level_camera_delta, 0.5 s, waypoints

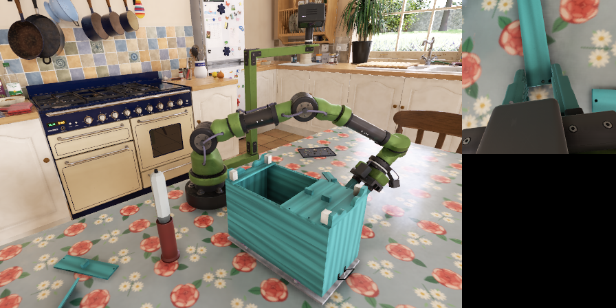R 340 478 735, -67 72 -18, -26 0 96, 33. Camera 500, -2 39 92, 100 5 0

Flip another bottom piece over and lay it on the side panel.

R500483500501500499496
